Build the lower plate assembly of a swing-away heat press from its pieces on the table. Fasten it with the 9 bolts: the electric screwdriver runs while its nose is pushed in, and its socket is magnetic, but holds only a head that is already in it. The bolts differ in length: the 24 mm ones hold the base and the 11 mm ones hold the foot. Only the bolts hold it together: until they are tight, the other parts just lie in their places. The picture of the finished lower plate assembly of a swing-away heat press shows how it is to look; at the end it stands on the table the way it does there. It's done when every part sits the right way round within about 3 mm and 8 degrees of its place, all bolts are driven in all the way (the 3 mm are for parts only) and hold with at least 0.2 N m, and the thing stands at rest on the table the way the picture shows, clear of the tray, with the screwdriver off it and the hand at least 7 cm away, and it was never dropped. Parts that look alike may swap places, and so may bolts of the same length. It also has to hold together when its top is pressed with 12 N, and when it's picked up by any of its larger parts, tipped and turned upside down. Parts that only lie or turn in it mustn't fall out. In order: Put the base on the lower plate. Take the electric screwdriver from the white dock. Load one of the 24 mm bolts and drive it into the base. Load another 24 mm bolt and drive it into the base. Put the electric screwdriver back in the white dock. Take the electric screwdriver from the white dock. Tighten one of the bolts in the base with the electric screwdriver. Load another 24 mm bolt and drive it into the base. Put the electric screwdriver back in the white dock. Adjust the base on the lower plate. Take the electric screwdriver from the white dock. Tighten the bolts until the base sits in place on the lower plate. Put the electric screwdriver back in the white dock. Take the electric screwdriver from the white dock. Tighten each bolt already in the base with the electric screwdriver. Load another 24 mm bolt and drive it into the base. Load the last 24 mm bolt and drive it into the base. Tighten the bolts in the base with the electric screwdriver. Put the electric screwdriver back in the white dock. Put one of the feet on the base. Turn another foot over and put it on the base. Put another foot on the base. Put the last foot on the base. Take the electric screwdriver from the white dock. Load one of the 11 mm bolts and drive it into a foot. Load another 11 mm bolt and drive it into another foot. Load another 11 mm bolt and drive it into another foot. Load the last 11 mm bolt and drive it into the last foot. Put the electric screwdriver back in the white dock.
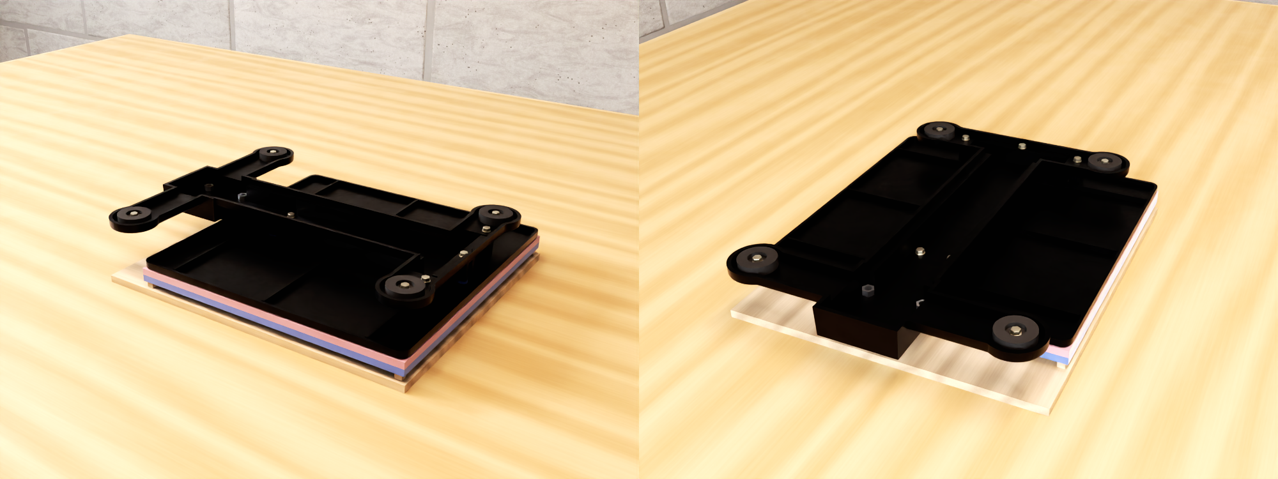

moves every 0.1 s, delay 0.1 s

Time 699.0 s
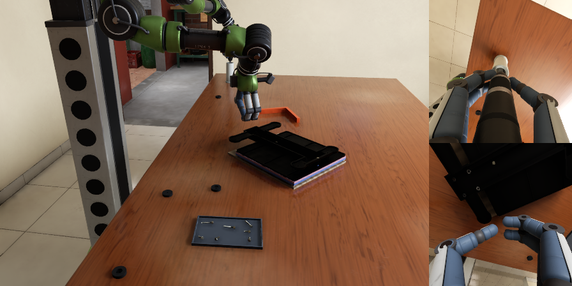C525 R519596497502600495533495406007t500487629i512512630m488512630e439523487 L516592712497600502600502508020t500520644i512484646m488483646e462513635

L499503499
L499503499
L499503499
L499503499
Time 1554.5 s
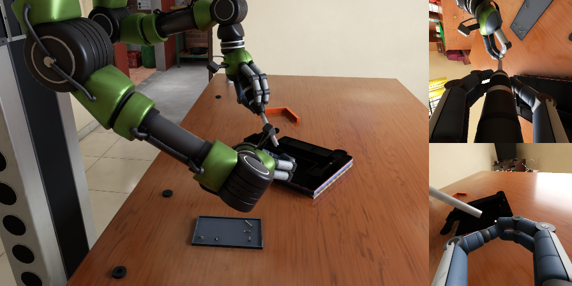C525 R535595429567534566566515426000t500497628i512503630m488504630e441526392 L522569453538567436468574559020t500519645i512481646m488484645e426529509

L503508491
L503507491
L503506493
hold
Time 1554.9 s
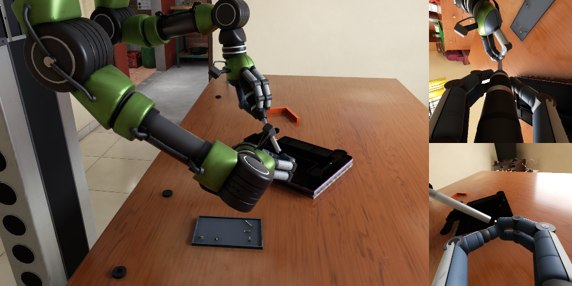C525 R535595429567534566566515426000t500497628i512503630m488504630e441526392 L523571451538567436467574559020t500519645i512481646m488484645e428530509

L500502497
L499501498499497502500
L499500499497493506500
L499500499493485514500
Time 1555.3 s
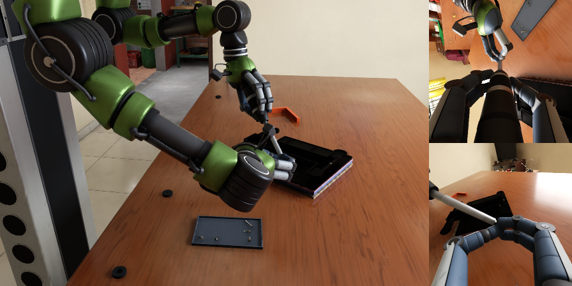C525 R535595429567534566566515426000t500497628i512503630m488504630e441526392 L523572449538567437465574557020t500519645i512481645m488484645e429530509

Rm500497499 L499500500487475524500
Rt500501500i500499500m500498500 L499499500483468532500
L499499501480463537500
Ri500499499 L499499501479462539500
